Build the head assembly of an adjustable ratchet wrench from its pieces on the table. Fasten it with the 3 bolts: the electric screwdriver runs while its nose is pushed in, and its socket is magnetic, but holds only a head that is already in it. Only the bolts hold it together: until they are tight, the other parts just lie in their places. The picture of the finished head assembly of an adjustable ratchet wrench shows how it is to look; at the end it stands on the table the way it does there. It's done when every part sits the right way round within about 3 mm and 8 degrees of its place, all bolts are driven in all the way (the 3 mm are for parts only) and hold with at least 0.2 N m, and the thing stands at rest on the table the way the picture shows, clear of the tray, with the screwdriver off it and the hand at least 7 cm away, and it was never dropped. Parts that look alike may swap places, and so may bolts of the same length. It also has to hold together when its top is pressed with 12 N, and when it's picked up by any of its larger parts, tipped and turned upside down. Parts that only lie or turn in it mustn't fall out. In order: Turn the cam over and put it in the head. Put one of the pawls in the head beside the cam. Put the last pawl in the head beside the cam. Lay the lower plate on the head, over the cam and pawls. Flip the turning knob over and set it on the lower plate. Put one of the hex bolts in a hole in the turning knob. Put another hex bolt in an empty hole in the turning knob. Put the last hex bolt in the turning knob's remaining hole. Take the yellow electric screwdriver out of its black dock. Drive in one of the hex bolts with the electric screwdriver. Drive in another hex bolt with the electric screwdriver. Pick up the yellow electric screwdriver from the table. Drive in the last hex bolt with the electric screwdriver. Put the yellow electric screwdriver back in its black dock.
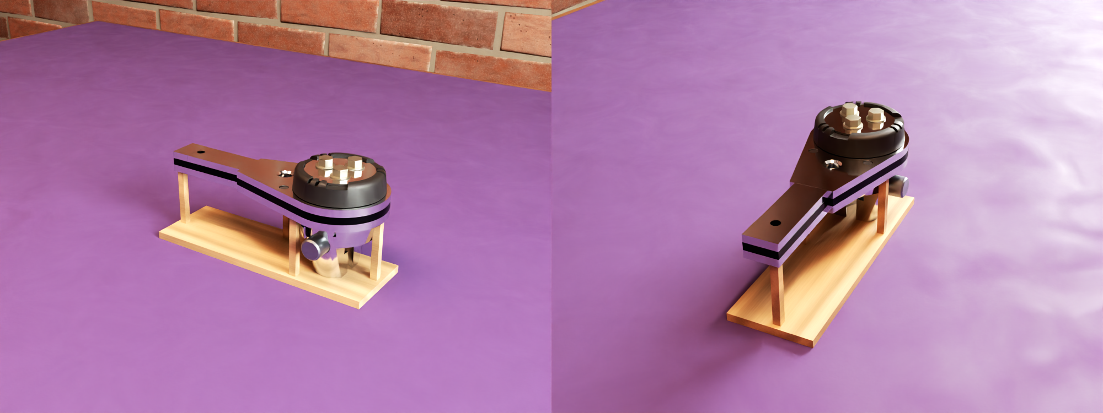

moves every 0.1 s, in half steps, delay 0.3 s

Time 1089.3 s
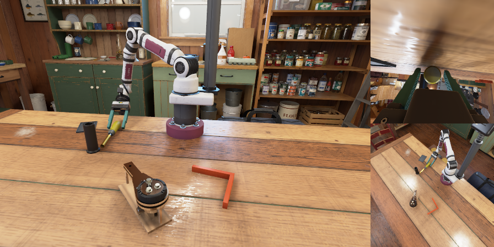C523 R421599469500551414600501501054

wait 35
R500500500499500501460
R500500500499500501460
R500500500500500500460
R500500500500500500460
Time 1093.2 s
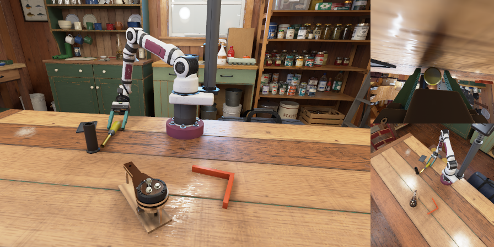C523 R421599469500552414600501501054

R500500500500500500490
R500500500500500500490
R500500500500500500490
hold
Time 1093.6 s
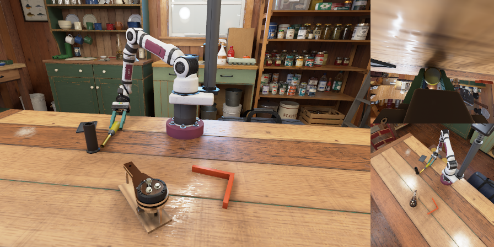C523 R421599469500551414600501501034

R500496500
R500486500
R500470500
R500450500
R501442496499496501500
R503448489500492506500
R502456479500484514500
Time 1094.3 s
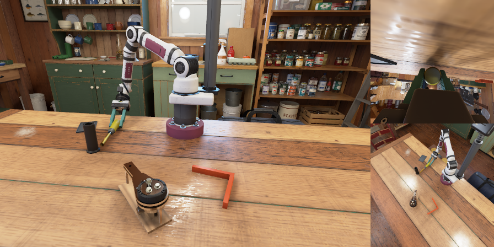C523 R421596469500552415600501500034

R504456467501476521500
R507452459501470527500
R507450453500466528500
R506450452498464530500
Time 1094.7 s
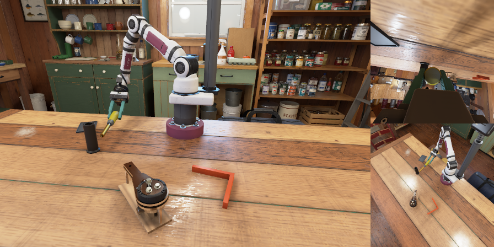C523 R421586467502553415600506507034

R509452452498462530500
R509452452498462530500
R510450451497462531500
R510450451496462530500
